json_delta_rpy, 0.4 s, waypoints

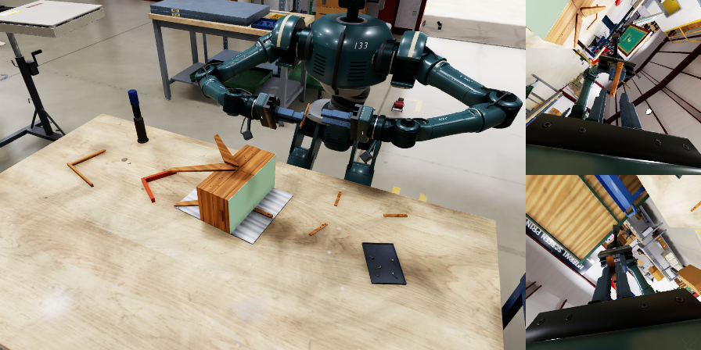R 459 -12 364, 0 100 -1, -50 -1 -87, 10. L 435 56 375, 1 -100 -1, 50 0 87, 24. Base. Camera 1321 270 860, -72 -33 -61, -42 91 1

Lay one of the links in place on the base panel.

{"right": {"position": {"x": 0.0, "y": 0.3, "z": -0.2}, "grip": 0.00}, "base": {"forward": 0.0, "left": -13.4, "turn_left": 0.0}}
